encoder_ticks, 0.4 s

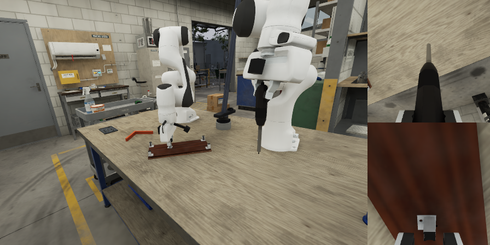R joints 44 26 -1 132 1 22 92, 443 -10 811, 0 0 -100, 77 63 0, 30. L joints -31 -32 13 152 22 51 -61, 448 454 1086, 21 -12 -97, 50 87 1, 28. Camera 923 667 1168, -62 -72 -30, -74 67 -7
2547,2340,2033,3554,2062,2302,3098,30,1701,1689,2200,3781,2302,2631,1348,28

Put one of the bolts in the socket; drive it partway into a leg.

2547,2357,2034,3550,2063,2286,3097,30,1701,1688,2200,3780,2302,2632,1348,0
